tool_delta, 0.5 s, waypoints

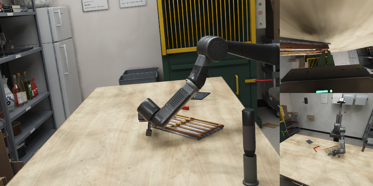R 6 510 1543, 6 49 87, -100 -3 9, 6. Base. Camera 1312, -3 24 97, 99 11 0

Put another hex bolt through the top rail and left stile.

R500498502500500500498 B500500500
